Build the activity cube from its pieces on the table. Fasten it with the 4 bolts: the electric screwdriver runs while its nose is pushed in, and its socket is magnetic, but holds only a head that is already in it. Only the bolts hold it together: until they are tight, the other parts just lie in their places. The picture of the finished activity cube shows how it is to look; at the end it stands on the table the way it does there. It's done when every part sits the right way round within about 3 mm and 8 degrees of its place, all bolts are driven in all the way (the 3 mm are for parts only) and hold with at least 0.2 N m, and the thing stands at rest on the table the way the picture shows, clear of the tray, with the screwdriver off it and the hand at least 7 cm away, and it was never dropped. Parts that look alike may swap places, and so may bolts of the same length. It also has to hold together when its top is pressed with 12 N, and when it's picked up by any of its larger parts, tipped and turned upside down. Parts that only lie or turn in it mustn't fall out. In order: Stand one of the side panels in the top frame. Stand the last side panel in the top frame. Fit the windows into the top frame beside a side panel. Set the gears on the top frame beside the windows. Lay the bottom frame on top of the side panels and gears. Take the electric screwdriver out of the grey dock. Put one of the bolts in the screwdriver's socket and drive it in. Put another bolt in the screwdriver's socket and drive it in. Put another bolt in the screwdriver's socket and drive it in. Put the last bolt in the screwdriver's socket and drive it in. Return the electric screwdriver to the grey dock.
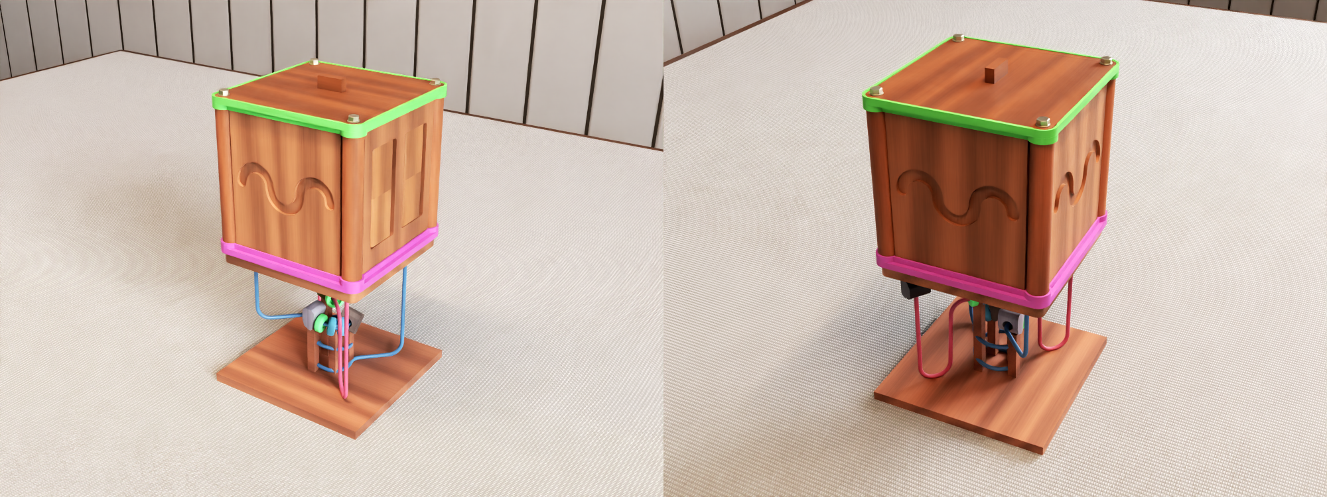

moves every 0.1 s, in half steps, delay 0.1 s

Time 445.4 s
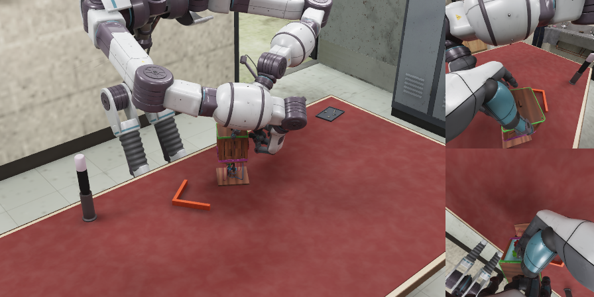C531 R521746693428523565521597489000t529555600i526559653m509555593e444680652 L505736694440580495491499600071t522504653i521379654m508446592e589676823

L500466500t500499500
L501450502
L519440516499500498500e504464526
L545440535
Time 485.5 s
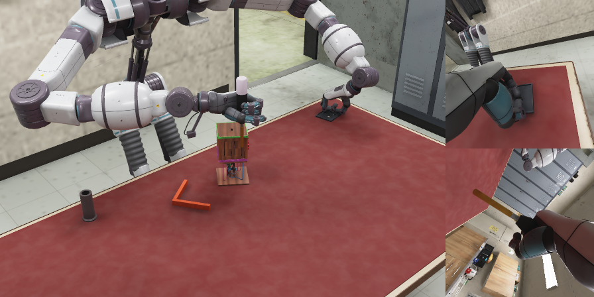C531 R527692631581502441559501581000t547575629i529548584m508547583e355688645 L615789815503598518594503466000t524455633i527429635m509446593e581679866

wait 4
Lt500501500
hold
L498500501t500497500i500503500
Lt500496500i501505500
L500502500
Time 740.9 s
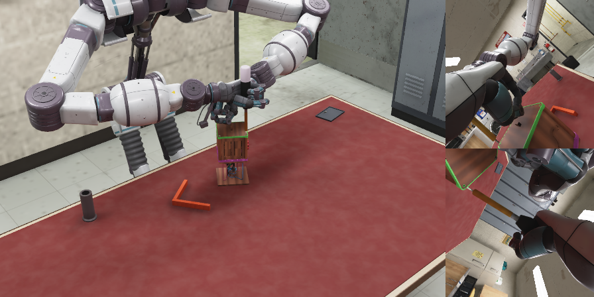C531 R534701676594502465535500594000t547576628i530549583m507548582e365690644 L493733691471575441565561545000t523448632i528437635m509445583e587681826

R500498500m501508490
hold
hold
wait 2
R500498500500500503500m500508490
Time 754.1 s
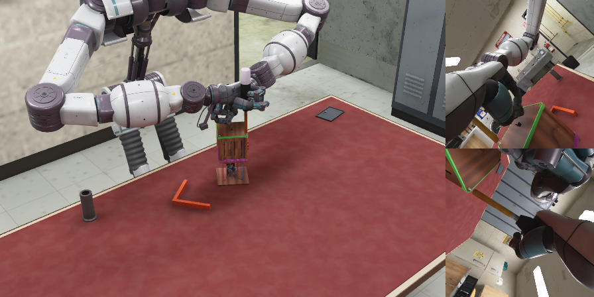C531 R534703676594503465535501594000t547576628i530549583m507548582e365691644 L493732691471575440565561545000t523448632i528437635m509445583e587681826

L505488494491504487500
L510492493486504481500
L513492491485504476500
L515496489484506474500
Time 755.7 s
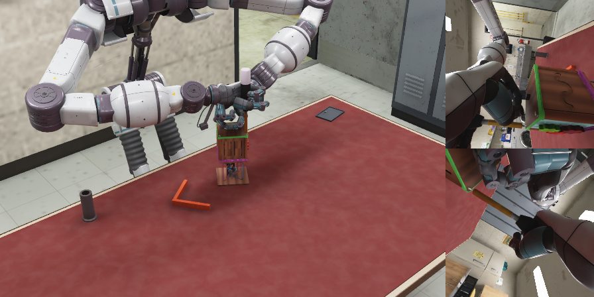C531 R534703676594503465535501594000t547576628i530549583m508548582e365691644 L502735684499559419593531521000t523448632i528437635m509445583e589670819

hold
hold
Rm499508491
hold
hold
hold
hold
hold
Rm500508490
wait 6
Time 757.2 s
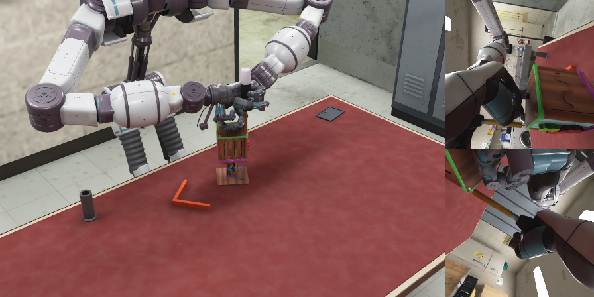C531 R534703676594503465535501594000t547576628i530549583m507548582e365691644 L503735684499559419593531521000t523448632i528437635m509445583e589670819

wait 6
Rm501508490
hold
hold
Rm500508490
hold
hold
hold
hold
hold
R498502501
R498508501
R500512500
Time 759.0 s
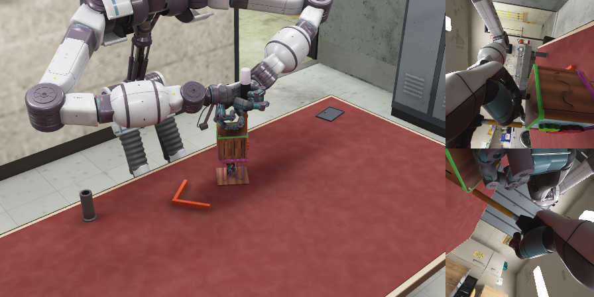C531 R534703676594503465535501594000t547576628i530549583m508548582e365691644 L503735684499559419593531521000t523448632i528437635m509445583e589670819

R500514500
R500514500
R501512502m500508490
R501510502
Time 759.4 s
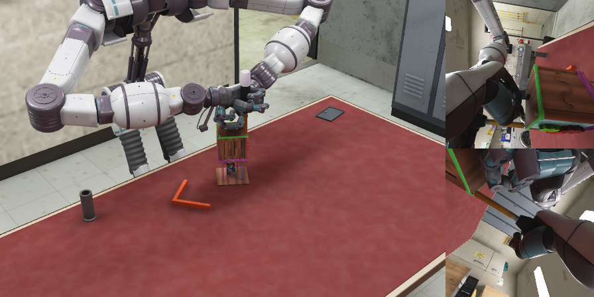C531 R534705676594503465535501594000t547576628i529549583m508548582e365691644 L502735684499559419593531521000t523448632i528437635m509445583e589670819

R500510500
R500512500m500508490
hold
hold
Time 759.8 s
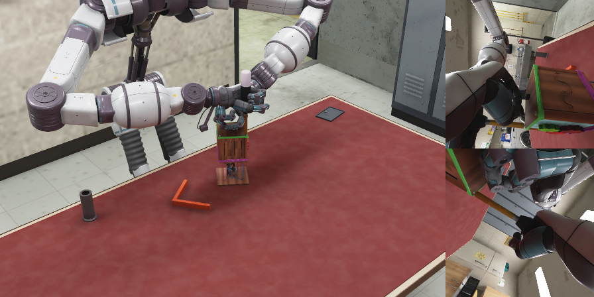C531 R535706676594505465535501594000t547576628i529549583m507548582e365690644 L502735684499559419593531521000t523448632i528437635m509445583e589670819

Rt499504498
R498512501
hold
hold
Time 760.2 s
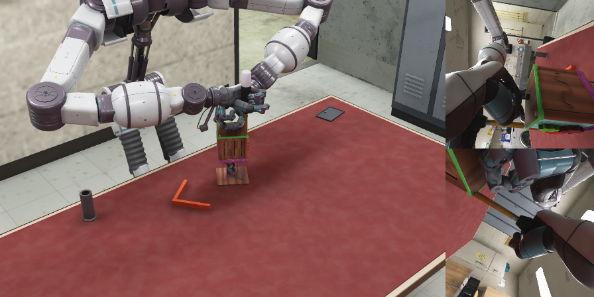C531 R535706676594505465535501594000t547576629i529549583m507548582e366690644 L502735684499559419593531521000t523448632i528437635m509445583e589671819

hold
hold
R498512501
hold
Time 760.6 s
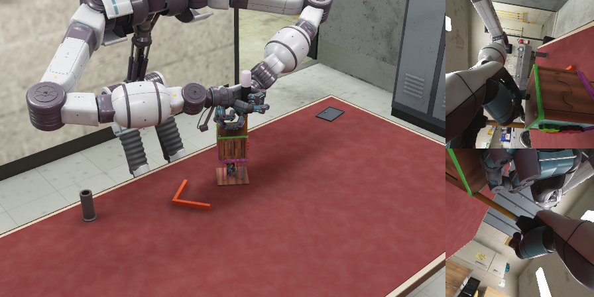C531 R535706676594505465535501594000t547576629i529549583m507548582e366690644 L502735684499559419593531521000t523448632i528437635m509445583e589670819

hold
R500512500
hold
hold
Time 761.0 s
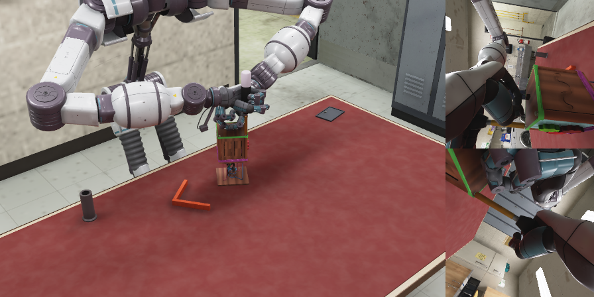C531 R535706676594505465535501594000t547576629i529549583m507548582e366690644 L502735684499559419593531521000t523448632i528437635m509445583e589670819

Rm501508490
Rt499505497
Rt498506496
Rt499505497
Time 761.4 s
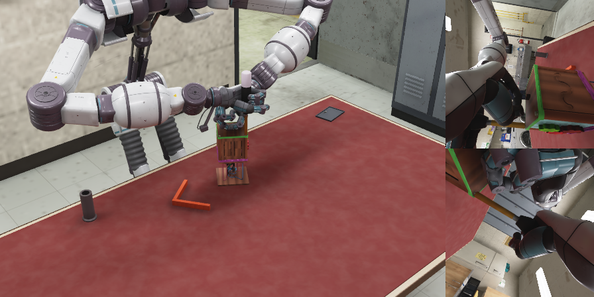C531 R535706676594505465535501594000t548576629i529549583m508548582e366690644 L502735684499559419593531521000t523448632i528437635m509445583e589670819

R498512501i501506489
Rt499504498
hold
R497514500
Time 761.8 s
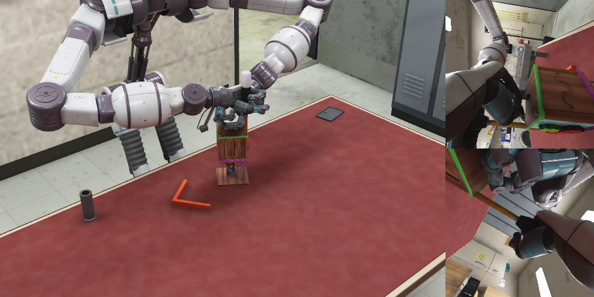C531 R535706677594505465535501594000t548576629i529549583m508548582e366690644 L502735684499559419593531521000t523448632i528437635m509445583e589670819

hold
hold
R500512500
hold
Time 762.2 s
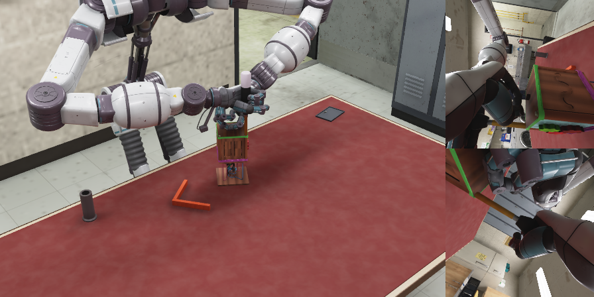C531 R535707676594505465535501594000t548576629i529549583m508548582e366690644 L502735684499559419593531521000t523448632i528437635m509445583e589670819

hold
Ri502506489
hold
R498512501t499505497
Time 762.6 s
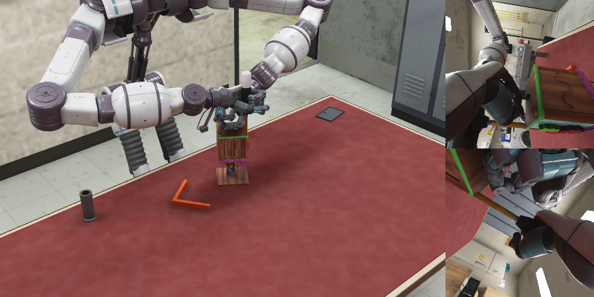C531 R535707676594505465535501594000t548576629i529549583m508548582e366690644 L502735684499559419593531521000t523448632i528437635m509445583e589670819

Rt499504497
R498514501
hold
hold
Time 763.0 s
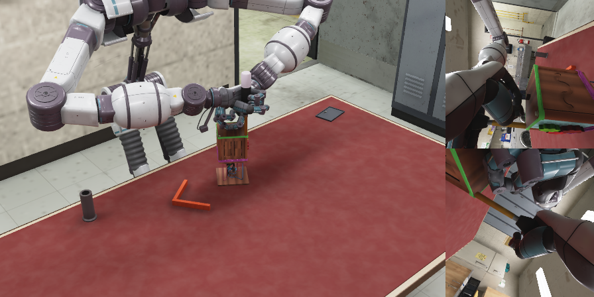C531 R535707676594505465535501594000t548576628i530549583m508548582e366690644 L502735684499559419593531521000t523448632i528437635m509445583e589670819

Ri501506489
hold
Rm500508490
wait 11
R500510500m501508490
R500508500 L502502499
R497506500 L502506499
R497502500 L500508500
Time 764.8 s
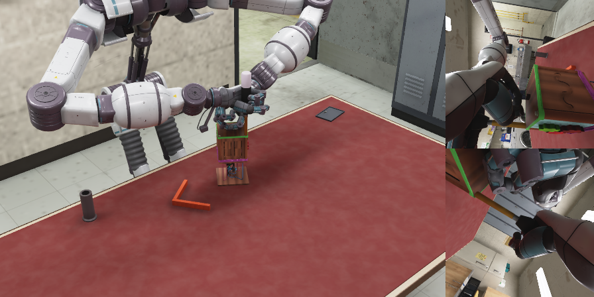C531 R535707676594505465535501594000t548576628i530549583m508548582e366690644 L502735684499559419593531521000t523448632i528437635m509445583e589671819

R497500500 L500508500
R497498500 L499508498
L500508500
L500506500
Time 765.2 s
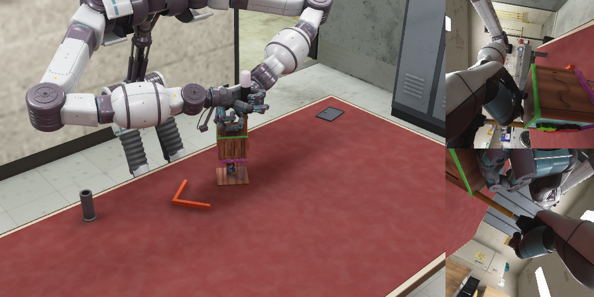C531 R535706676594504465535501594000t548576628i530549583m508548582e365691644 L503736684499559419593531521000t523448632i528437635m509445583e589672820

L500504500
L500504500
Rm500508490 L500506500
L500506500
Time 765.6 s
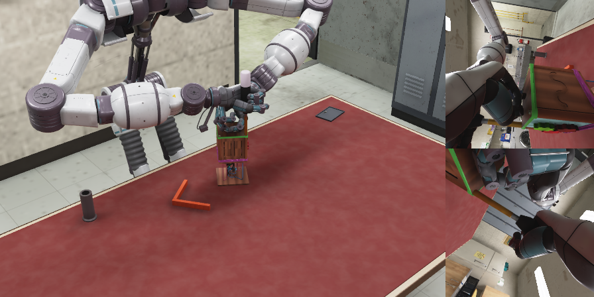C531 R534705676594504465535501594000t548576628i530549583m508548582e365692645 L503737684499559419593531521000t523448632i528437635m509445583e589673820

L499504498
hold
L500504500
hold
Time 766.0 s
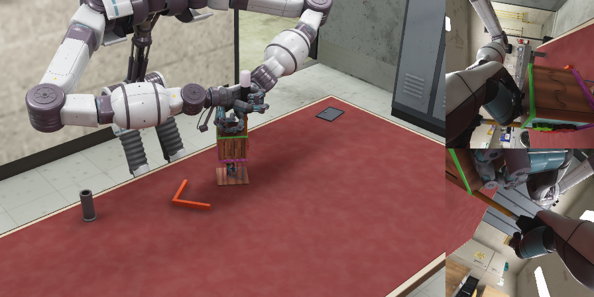C531 R534705676594504465535501594000t548576628i530549583m508548582e365692645 L503738684499559419593531521000t523448632i528436635m509445583e589674820

hold
Lt502491496
R500504500
R500502500 Lt502492496
R500500500
R498496501
R500492500
R500486500m499508490
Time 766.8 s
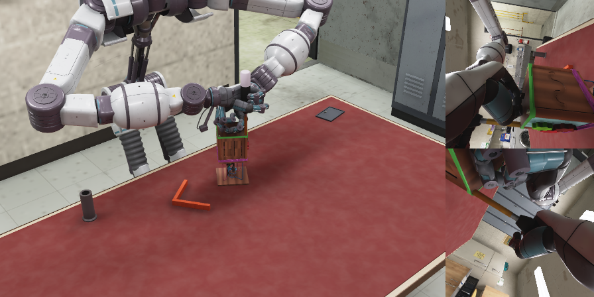C531 R534705676594503465535501594000t548576628i530549583m508548582e365692645 L503738684499559419593531521000t523448632i528436635m509445583e589674820

R500482500
R500482500 L499502498
R500486500 L499498498
R500488500t498505497 L500494500
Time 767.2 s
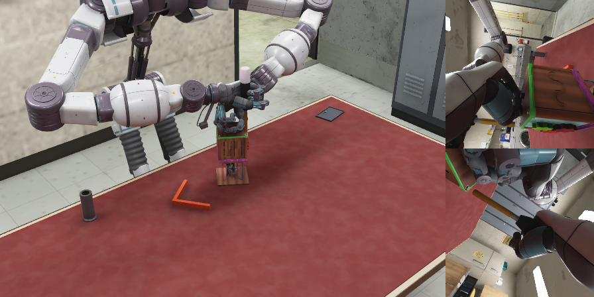C531 R534702676594502465535501594000t548576628i530549583m507548582e365690644 L503738684499559419593531521000t523448632i528436635m509445583e589674820

R500490500 L500488500
R500494500t498506497 L498486501
Rt498505497 L498490501
Rt499504498
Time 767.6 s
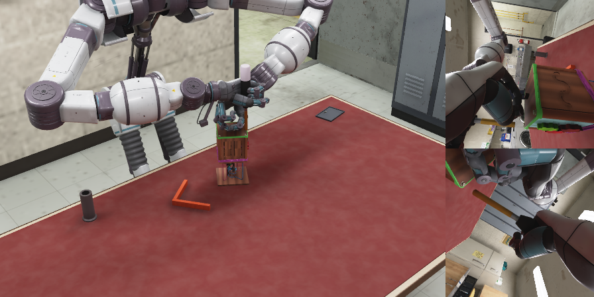C531 R534700676594503465535501594000t548576628i530549583m507548582e365689644 L503735684499559419593531521000t523448632i528436635m509445583e589671819

R500500500m500508489
Ri500506488
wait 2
Rt498505497
Rt498506496
hold
Rt498507495m501508490
Rt498508495i501506489
Rt497508494
Rt497509494
Rt498505497
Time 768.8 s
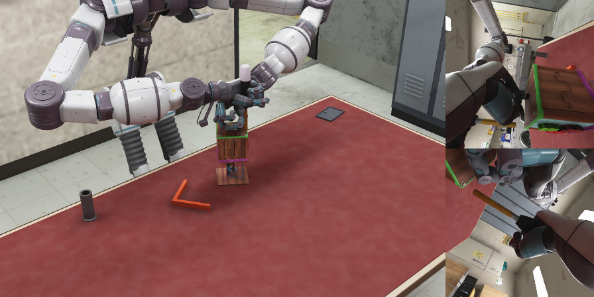C531 R534700676594503465535501594000t548576629i530549583m508548582e365689644 L503735684499559419593531521000t523448632i528436635m509445583e589671819

Rt499503498m500508490
hold
hold
hold
Rt498505497
Rt498506497i501506489
hold
Rt498507496
Rt498505497
Rt499504498
hold
hold
Rm499508490
hold
hold
hold
Rt498504497
Rt498505496m500508490
Rt498506496
Rt497507495
hold
Rt498506496
Rt499504498
Ri502506489
hold
hold
Rt498504498m500508491
Ri501506489
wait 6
Rm500508490
hold
hold
Ri500506489
hold
hold
Rt498505497
Rt498505496
Rt498506496
Rt498507495i501506489
hold
Rt497508495 L500498500
L500496500
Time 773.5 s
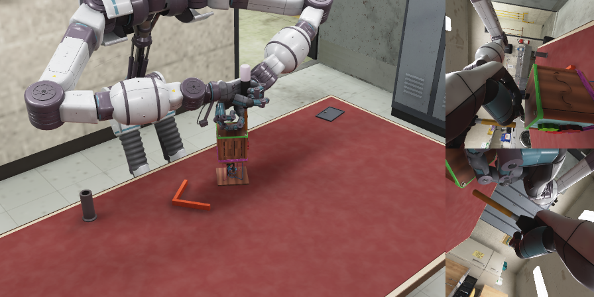C531 R534700676594503465535501594000t548577628i529549583m508548582e365689644 L502735684499559419593531521000t523448632i528436635m509445583e589671819

Rt497509494 L500492500
Rt498505497 L500484500
R500496500t499504498 L503478508t502493496i501506496m500501501
R500494500t499503498 L511474522503504498500t502498498i501502498m500500503
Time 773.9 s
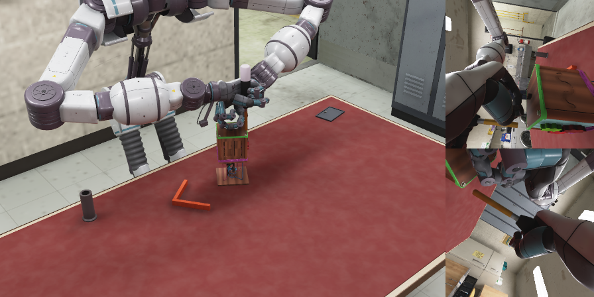C531 R535700676594503465535501594000t547577628i529549583m508548582e365689644 L503733684499559419593531521000t523448632i528436635m509445583e590669819

R500490500 L525476541506510495500t501504500i499495500m500498505
R503484498501496502500t498505497 L544484564513518491500t501507501i499492501m500498505
R507480493501492502500 L558500581518524487500m500500506
R511476485501488502500t498506496 L563508585519526486500m500500502
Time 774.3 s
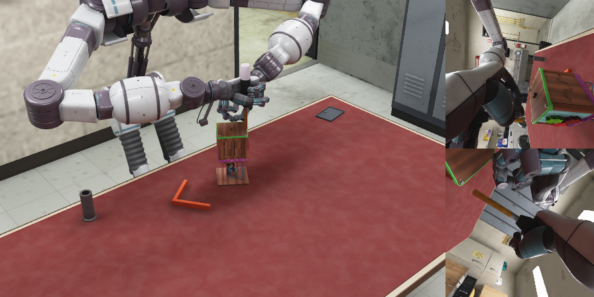C531 R535699676594503466534501594000t548576628i529549583m508548582e365687643 L507729692496563422595526516000t524451632i527432635m509444588e589669831

R512478479501486504500t497507496e516436484 L564516582521526488500m500501502
R511478475500484503500t497508495e517438486 L564518579522526486500t500501500m500501502
R511480475500484503500e519436486 L564522579522526486500
R512478476501484502500t497509494e522436486 L564524582521524488500
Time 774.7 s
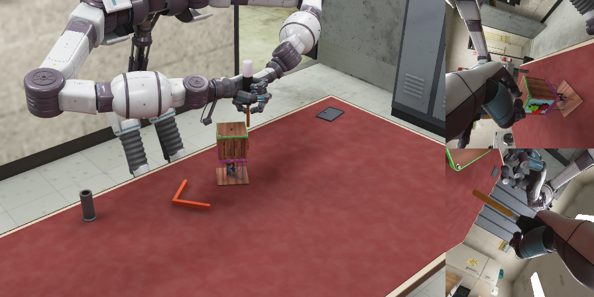C531 R537694672597503475525501597000t547577628i529549583m508548582e368676640 L521732710489573433599515500000t524455633i527428636m509445592e587668847

R515478477501484502500t498505497i502506489 L564524582521524488500
R515480477500484503500t499504498 L564528582522524486500
R515482477500486503500t499503498 L564528579522524486500
R516482474501486504500 L564528579521524488500
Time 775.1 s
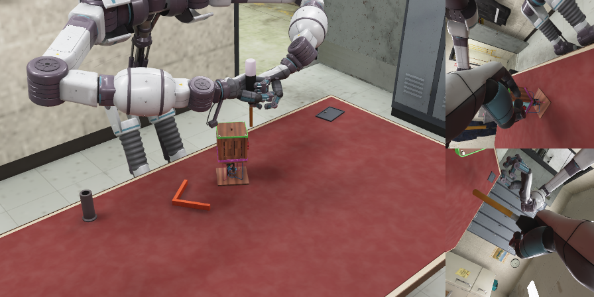C531 R540690668599502487513501599000t548577628i530549583m508548582e372666638 L534738728486582445599507484000t524455633i527428636m509445593e585665856

R516484474501484504500i501506489e531464495 L564530579519522486500e494486519
R516482474500484503500e532468497 L564530579519522486500
R515486477501484502500e533474498 L564532579521522485500
R515486477501484502500m500507489 L563534580522524486500
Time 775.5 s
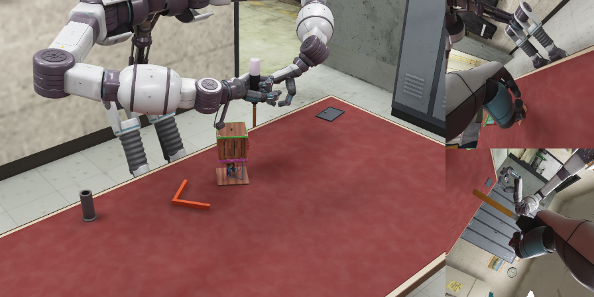C531 R543687662600503498502501600000t548576628i530549583m508548582e378659637 L548744745486590458595500468000t524455633i527428636m509445593e584663861

R516486474500486503500t498505497 L562534579522524486500
R516488474500486503500 L562536579521522488500
R517486476498486501500 L562536579519522486500
R517486476498484501500t498504498e543484498 L563536580519522486500
